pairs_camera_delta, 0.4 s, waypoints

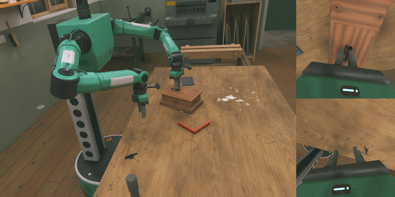R -32 74 1204, 6 88 47, 32 43 -85, 50. L 199 -82 1531, 11 88 47, -62 43 -65, 16. Base. Camera 801, -10 -87 -48

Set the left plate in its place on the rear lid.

R: position x=-12 y=+81 z=-41 rotation rx=-2.4 ry=-8.2 rz=+3.0 grip=-25 | L: position x=-12 y=-44 z=+17 rotation rx=+0.0 ry=-0.1 rz=+0.1 | base forward=+0 left=+0 turn_left=+0.0
